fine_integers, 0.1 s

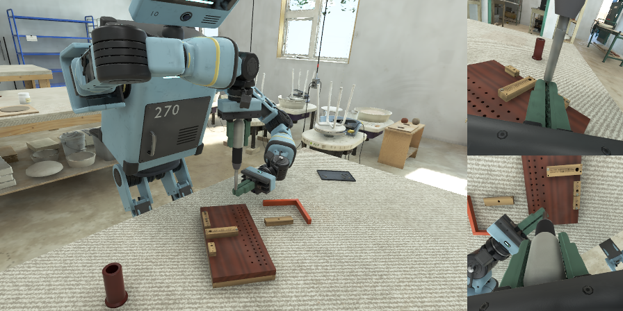R 383 -1 1041, -1 0 -100, -41 -91 0, 35. L 382 10 877, 0 -100 -9, -100 0 0, 3. Base. Camera 907 -564 1303, -64 67 -37, 71 70 4
38281,-58,104070,-30708,6627,88,3454,38176,962,87675,12750,-12741,11653,271,0,0,0

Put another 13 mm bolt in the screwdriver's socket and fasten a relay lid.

38276,-31,103813,-30689,6651,36,67,38169,907,87962,12676,-12677,11704,536,1,-2,0
